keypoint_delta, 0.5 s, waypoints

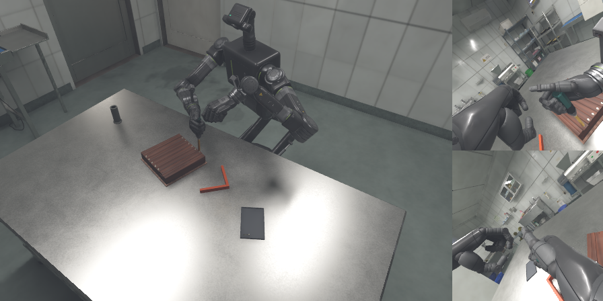R -66 822 1041, 83 5 -56, -56 1 -83, 0, tips 66 95 80, 22 48 73, 5 46 73, -12 44 73, -29 47 74. L -56 784 1016, -29 95 -13, 87 31 39, 5, tips 18 -32 106, 18 -62 108, 6 -43 74, -10 -41 66, -21 -39 59. Base. Camera 1059, 0 68 73, 100 -1 0

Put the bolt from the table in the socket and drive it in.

R500502499499500501499500501t498500501i500500498m500500497r500500497l500501500 L500500500504501502496498498i500500500m499500500r500500499l500500501 B500500500
